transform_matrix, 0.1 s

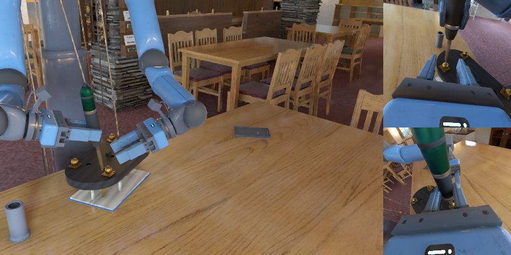R 528 -133 234, 10 95 -28, 99 -13 -9, 30. L 532 -72 164, -21 -91 -37, -98 20 6, 50. Base. Camera 1291 -403 573, -74 55 -38, 58 81 3
right matrix: 0.128 0.986 0.103 0.528 0.271 -0.134 0.953 -0.133 0.954 -0.094 -0.285 0.234; gripper: 0.030
left matrix: -0.019 -0.978 -0.207 0.532 -0.371 0.199 -0.907 -0.072 0.928 0.059 -0.367 0.164; gripper: 0.050
base: 0.000 0.000 0.000

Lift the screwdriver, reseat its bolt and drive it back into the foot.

right matrix: 0.126 0.987 0.103 0.528 0.269 -0.134 0.954 -0.134 0.955 -0.093 -0.282 0.242; gripper: 0.000
left matrix: -0.018 -0.978 -0.209 0.532 -0.370 0.201 -0.907 -0.072 0.929 0.060 -0.366 0.164
